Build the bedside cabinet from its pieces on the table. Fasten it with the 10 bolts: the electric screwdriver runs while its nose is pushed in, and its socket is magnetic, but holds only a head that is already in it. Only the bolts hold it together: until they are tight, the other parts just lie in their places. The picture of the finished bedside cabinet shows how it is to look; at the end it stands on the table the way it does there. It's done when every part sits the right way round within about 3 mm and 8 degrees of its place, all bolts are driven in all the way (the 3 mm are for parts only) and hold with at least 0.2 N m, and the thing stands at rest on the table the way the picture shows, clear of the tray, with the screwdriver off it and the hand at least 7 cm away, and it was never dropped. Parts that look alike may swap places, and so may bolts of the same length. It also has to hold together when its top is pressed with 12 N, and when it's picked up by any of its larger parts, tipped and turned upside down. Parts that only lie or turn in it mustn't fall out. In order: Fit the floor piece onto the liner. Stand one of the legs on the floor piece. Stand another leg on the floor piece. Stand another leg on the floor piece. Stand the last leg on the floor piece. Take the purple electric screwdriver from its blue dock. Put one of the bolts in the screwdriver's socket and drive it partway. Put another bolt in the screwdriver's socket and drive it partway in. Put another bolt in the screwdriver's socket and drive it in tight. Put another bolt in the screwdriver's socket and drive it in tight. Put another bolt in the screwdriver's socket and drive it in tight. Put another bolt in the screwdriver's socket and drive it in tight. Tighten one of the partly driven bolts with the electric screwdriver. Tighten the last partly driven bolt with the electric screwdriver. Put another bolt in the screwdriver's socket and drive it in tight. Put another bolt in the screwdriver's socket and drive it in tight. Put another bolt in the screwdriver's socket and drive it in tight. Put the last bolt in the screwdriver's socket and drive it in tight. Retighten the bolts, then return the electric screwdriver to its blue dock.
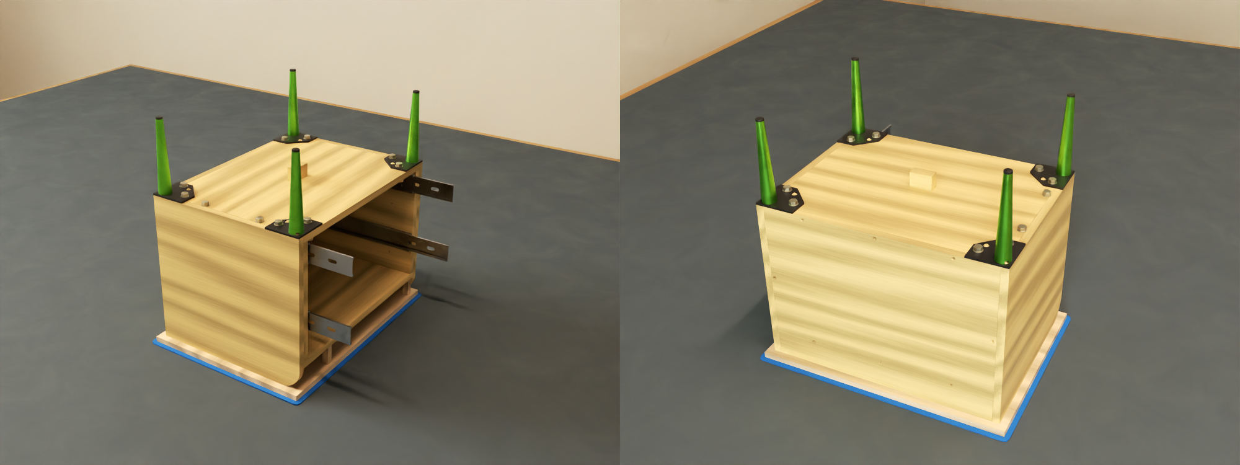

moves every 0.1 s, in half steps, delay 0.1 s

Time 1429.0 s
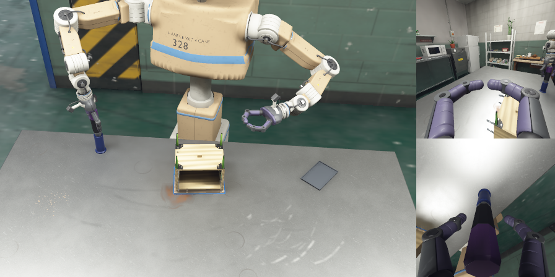C541 R397812628510599507444500583071t500456646i500543646e373716667 L546760570415501448448499585005t500511630i500489631e634757656

R490404494t500499500e509432502
R490406492502500499500t500499500i500501500e512430499
R492420494
R495434495e512458497
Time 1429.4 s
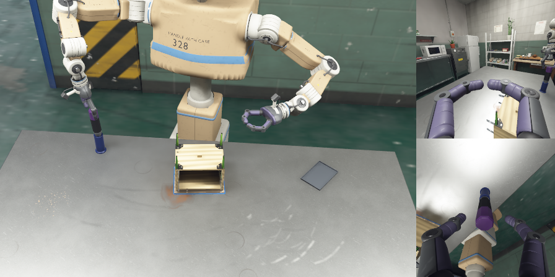C541 R395794627510599507444500583073t500455646i500545646e374704669 L546760570415501448448499585005t500511630i500489631e634757656

R496462499
R498484501
hold
hold
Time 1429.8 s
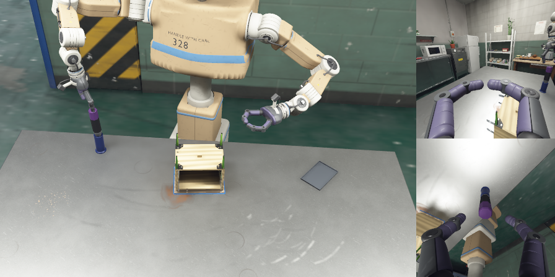C541 R394785625510599507444500583074t500454646i500545646e375699670 L546760570415501448448499585005t500511630i500489631e634757656

hold
hold
hold
hold
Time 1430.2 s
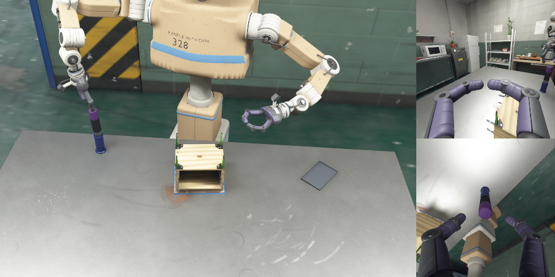C541 R394786625510599508444499583074t500454646i500545646e375699669 L546760570415501448448499585005t500511630i500489631e634757656

hold
hold
hold
hold
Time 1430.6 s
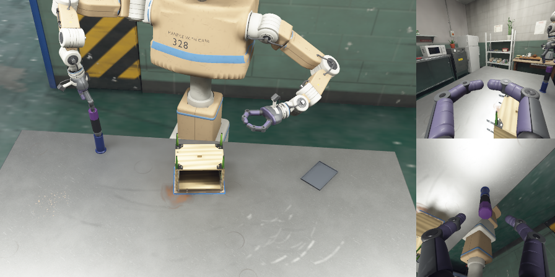C541 R394786625510599508444499583074t500454646i500545646e375699669 L546760570415501448448499585005t500511630i500489631e634757656

done
